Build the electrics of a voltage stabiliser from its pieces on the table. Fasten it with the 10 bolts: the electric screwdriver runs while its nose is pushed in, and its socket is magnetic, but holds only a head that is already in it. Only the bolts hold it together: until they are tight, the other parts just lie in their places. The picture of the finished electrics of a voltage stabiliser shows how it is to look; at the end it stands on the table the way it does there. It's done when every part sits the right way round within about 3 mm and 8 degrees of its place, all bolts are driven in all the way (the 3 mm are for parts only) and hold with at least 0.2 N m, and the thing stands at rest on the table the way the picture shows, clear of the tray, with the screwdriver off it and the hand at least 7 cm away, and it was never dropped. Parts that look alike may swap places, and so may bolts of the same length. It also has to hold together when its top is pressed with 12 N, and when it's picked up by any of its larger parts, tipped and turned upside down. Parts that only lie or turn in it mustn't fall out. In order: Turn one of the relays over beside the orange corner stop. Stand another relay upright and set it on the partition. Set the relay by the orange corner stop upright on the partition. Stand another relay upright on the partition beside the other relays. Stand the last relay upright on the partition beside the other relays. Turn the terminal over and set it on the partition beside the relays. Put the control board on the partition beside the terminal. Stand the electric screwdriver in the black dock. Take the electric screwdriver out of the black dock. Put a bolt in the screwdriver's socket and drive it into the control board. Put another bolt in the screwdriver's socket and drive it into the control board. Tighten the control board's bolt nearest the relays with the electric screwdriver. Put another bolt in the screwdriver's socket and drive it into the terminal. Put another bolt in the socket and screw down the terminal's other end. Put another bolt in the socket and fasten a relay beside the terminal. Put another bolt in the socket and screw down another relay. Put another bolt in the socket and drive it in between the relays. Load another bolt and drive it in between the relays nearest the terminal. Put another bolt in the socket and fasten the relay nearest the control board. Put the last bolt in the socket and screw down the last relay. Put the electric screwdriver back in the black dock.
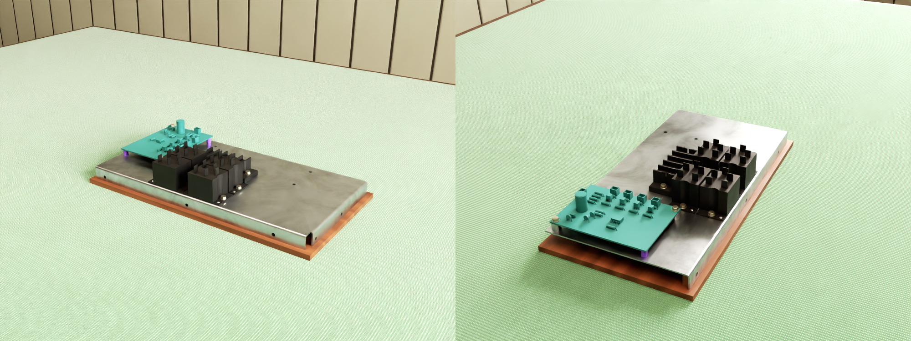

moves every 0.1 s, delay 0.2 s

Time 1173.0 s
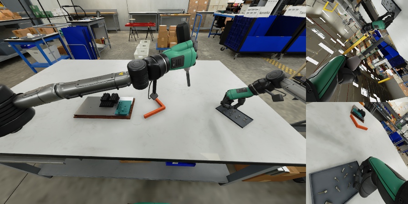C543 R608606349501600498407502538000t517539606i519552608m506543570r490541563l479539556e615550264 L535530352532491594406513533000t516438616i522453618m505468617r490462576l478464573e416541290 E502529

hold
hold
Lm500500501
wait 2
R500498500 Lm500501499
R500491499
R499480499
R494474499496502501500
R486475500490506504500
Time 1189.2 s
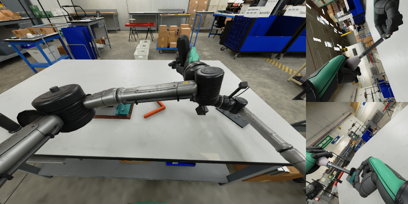C544 R544575342405493470470501595000t517539606i519552608m506543570r490541563l479539556e608578251 L524543350439528574427517434000t516438616i522453618m505468616r490462576l478464573e451545297 E502529

Lm499501500
L500499499499500499500
hold
Lm500500501
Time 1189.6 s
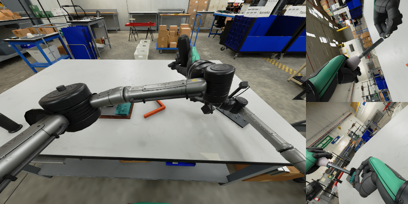C544 R544575342405493470470501595000t517539606i519552608m506543570r490541563l479539556e608578251 L523543348434529569432515429000t516438616i522453618m504468616r490462576l478464573e455545297 E502529

hold
hold
Lm500501499
hold
hold
Lm500501499
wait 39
Rt500501500
Rt501505498i501495498
Rt501509495i502491494m500501498r500500498l500501499
Rt502513492i503487491m500500497r500500497l501501498
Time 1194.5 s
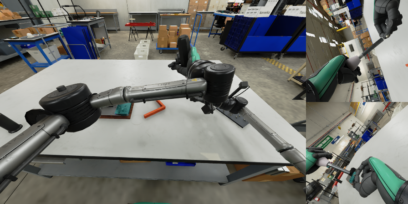C544 R544575342405493470470501595000t517539606i519552608m506543570r490541563l479539556e608578251 L523543348434530569432515429000t516438616i522453618m505468616r490462576l478464573e455545297 E502529

Rm500500497l501501498
Ri503488492m500500497r500501497l500501498
Rt502512493i503489493m500500497l500500498
Rm500501498r500501498l500501498
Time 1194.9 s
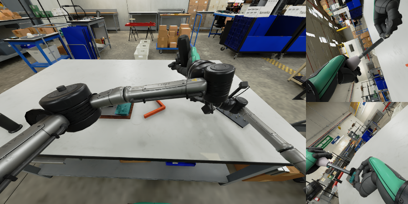C544 R544575342405493470470501595000t517540606i519551608m506543568r490541560l479540555e608578251 L523543348434530569432515429000t516438616i522453618m505468616r490462576l478464573e455545297 E502529

Rm500501498r500501498
hold
hold
hold
hold
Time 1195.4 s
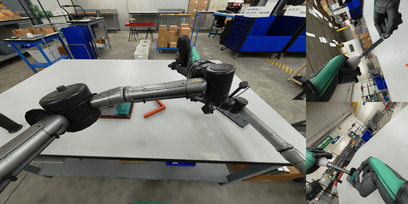C544 R544575342405493470470501595000t517540606i519551608m506545564r490543557l479542552e608578251 L523543348434530569432515429000t516438616i522453618m505468616r490462576l478464573e455545297 E502529

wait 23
L501501499
L501503499
L501505499
L501504500
L501503500
L501502499
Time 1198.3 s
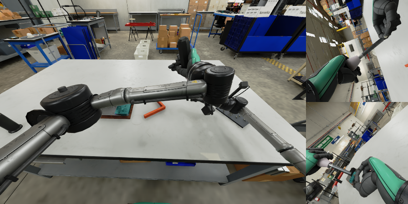C544 R544575342405493470470501595000t517540606i519551608m506545564r490543557l479542552e608578251 L524544348434530569432515429000t516438616i522453618m505468616r490462576l478464573e455546297 E502529

L500501499
L500500500
hold
L501499500
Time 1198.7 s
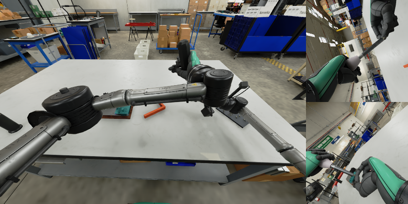C544 R544575342405493470470501595000t517540606i519551608m506545564r490543557l479542552e608578251 L524546348434530569432515429000t516438616i522453618m505468616r490462576l478464573e456546296 E502529

hold
L502498499
Rt502509495i502492495 L503497500499500502500
Rt501506497i501495497m500500501r500499501l500499501 L505496501499500504500
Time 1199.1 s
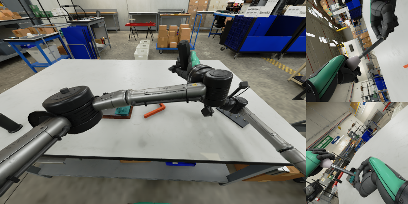C544 R544575342405493470470501595000t517540606i519551608m506545564r490543557l479542552e608578251 L524547349434530569432515429000t516438616i522453618m505468616r490462576l478464573e456546296 E502529

Rt501504498i501496498m500499503r500499502l500499502 L505496501498500505500
Rt501505497i501496497r500499503 L505496501498500504500
Ri501495497m500500503 L505496501498500504500e507490500
Rt501504498i501497498m500500502l500500501 L505495501498500504500
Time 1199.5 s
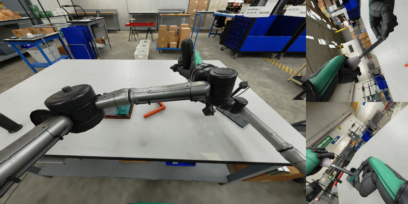C544 R544575342405493470470501595000t517540606i519551608m506544565r490542558l479541553e608578251 L526546349433527569431510428000t516438616i522453618m505468616r490462576l478464573e458545296 E502529

Rm500500502r500500502l500499502 L505495501498500504500e507489500
Rm500500502 L506497501498500504500
Rt500503498 L506497501499500504500e507490500
L506497500499500504500
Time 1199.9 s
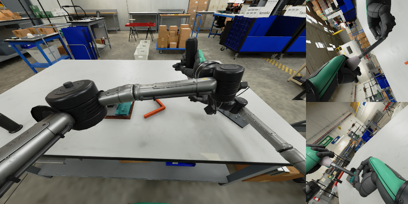C543 R544575342405493470470501595000t518540606i520552608m506544568r490541560l478540555e608578251 L528545350431524568430503428000t516438616i522453618m505468616r490462576l478464573e461541296 E502529

L505496501498500504500
Rr500499500 L505497501498500504500e507491499
L505497501498500504500
Le504491499
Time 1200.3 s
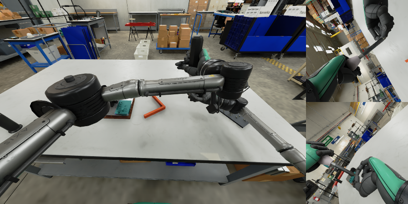C544 R544575342405492470470501595000t518540606i520552608m506544569r490541562l478540556e608578251 L530543351429521568430497428000t516438616i522453618m505468616r490462576l478464573e464538296 E502529

hold
hold
hold
hold
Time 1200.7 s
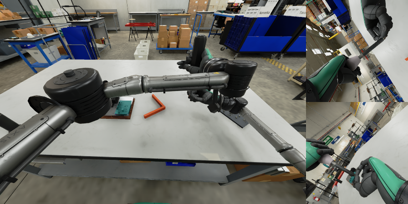C543 R544575342405492470470501595000t517540606i520552608m506544569r490541562l478540556e608578251 L532543351429518568430493428000t516438616i522453618m505468616r490462576l478464573e466535296 E502529

hold
L500499499
hold
Rt501504498
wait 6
L500499499500500500500
Rt502503498 L501499501501505500500
L503499503501511500500
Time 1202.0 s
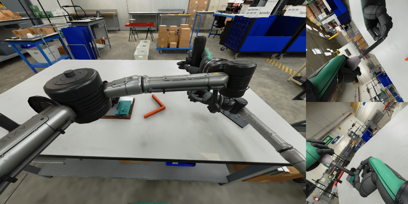C543 R544575342405493470470501595000t517540606i520552608m506544569r490541562l478540556e608578251 L532543351429519568430493429000t516438616i522453618m505468616r490462576l478464573e466535296 E502529

L503498504501516499500
Rt501504498i500496497 L504498504502517499500
Rt501505498 L504498504502517499500
Rt501506497i500495497 L505499503502517500500
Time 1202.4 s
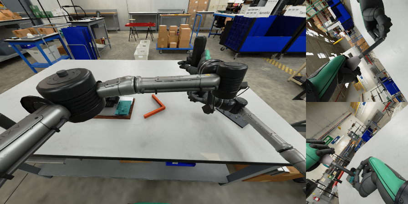C543 R544575342405492470470501595000t518540606i520552608m506544569r490541562l478540556e608578251 L533543353439517577421493439000t516438616i522453618m505468616r490462576l478464573e460535297 E502529

Rm500500499r500501499l501501499 L505498503502517500500
Rt502505498i501496498 L505498503501517500500
Rt502504498 L505498503501517499500
L505498502501517499500
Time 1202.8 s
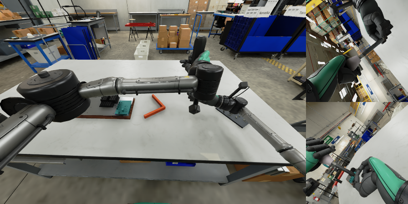C543 R544575342405493470470501595000t518540606i519552608m506544569r490541561l479540556e608578251 L536543355459514590409494460000t516438616i522453618m505468616r490462576l478464573e450536298 E502529

Rt501504498l500499501 L506499501502517500500
Rm500500501r500499501 L506499501502517500500
L506499501501517500500
L506498501501517499500
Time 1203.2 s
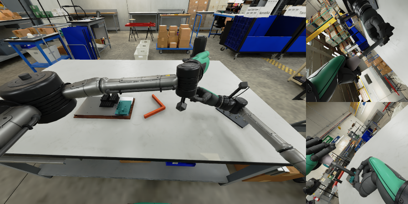C543 R544575342405493470470501595000t518540606i520552608m506544568r490542561l479540555e608578251 L539543356483512598402494483000t516438616i522453618m505468616r490462576l478464573e440537298 E502529

L506498500502517499500
L506498500502518500500
L506498499501518500500
L506498499501517500500
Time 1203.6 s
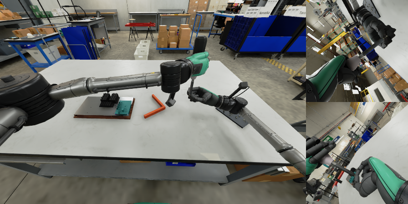C543 R544575342405492470470501595000t518540606i520552608m506544569r490541562l479539556e608578251 L543542356507509599400494508000t516438616i522453618m505468616r490462576l478464573e432538296 E502529

L506498499501517500500
L506498499501517500500
L504498499501512499500
hold
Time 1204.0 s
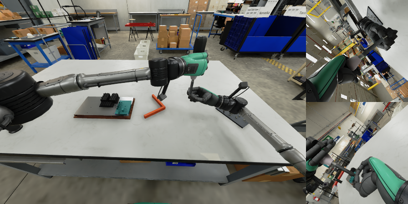C543 R544575342405492470470501595000t518540606i520552608m506544569r490541562l479539556e608578251 L546542356532507594406493533000t516438616i522453618m505468616r490462575l478464573e428535295 E502529

hold
hold
hold
Le502524500
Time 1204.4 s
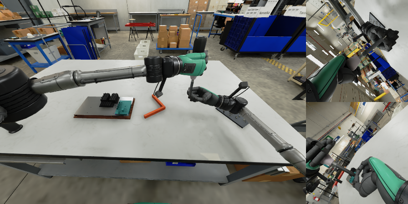C543 R544575342405493470470501595000t518540606i520552608m506544569r490541562l479539556e608578251 L548542355542506591410493542000t516438616i522453618m505468616r490462575l478464573e426533295 E502529

Le502524500
Le501511500
Rt501505497 L501497499500500500500
Rt501506497i501495497m500500499r500501499
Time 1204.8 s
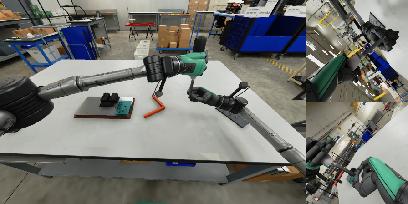C544 R544575342405493470470501595000t518540606i520552608m506544569r490541562l479539556e608578251 L548542355542506591410493542000t516438616i522453618m505468616r490462575l478464573e427539295 E502529

Ri501494497l500501499
Rt501507496i501494496
Ri501493496m500500499r500500499
Rt501508495i501492495l500500499
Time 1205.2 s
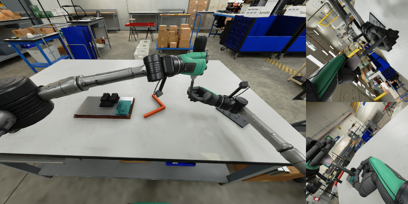C544 R544575342405493470470501595000t519540606i520552608m506544569r490541561l479540556e608578251 L548541355542506591410493542000t516438616i522453618m505468616r490462575l478464573e427539295 E502529

Rt501509495m500500498r500500498
Ri500491494l500500499
Rt501510494
Rt501511494m500500499l500501499
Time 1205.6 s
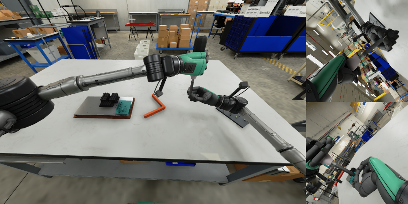C544 R544575342405493470470501595000t519540606i520552608m507544568r490541560l479540554e608578251 L548541355542506591410493542000t516438616i522453618m505468616r490462575l478464573e427539295 E502529

Rt501512493i502490493r499501499
Rm500501498l500501499
Rt501513492i502489492r500501498l500500499
hold
Ri502488492m500500499
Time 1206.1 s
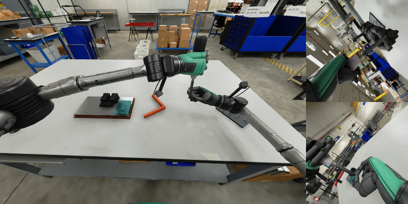C544 R544575342405493470470501595000t519540606i520552608m507544565r490542558l478541553e608578251 L548541355542506591410493542000t516438616i522453618m505468616r490462575l478464573e427539295 E502529

Rt501514491l500500499
Ri502487491m500500499
Rr500501499
Rm500500499
